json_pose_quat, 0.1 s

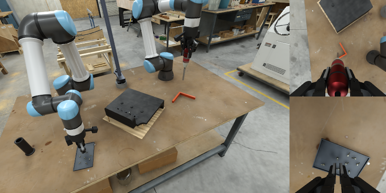R 546 -375 51, 2 -9 -100, 98 18 0, 8. L 428 327 382, -1 -1 -100, -100 0 1, 37. Camera 1076 -218 724, -72 29 -63, 41 91 -5
{"right": {"position": [0.546, -0.375, 0.051], "rotation": [0.037, 0.641, 0.766, -0.030], "gripper": 0.008}, "left": {"position": [0.428, 0.327, 0.382], "rotation": [0.007, 0.709, -0.705, 0.001], "gripper": 0.037}}

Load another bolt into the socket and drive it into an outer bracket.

{"right": {"position": [0.546, -0.376, 0.049], "gripper": 0.009}, "left": {"position": [0.428, 0.327, 0.383], "rotation": [0.006, 0.709, -0.705, -0.001], "gripper": 0.027}}
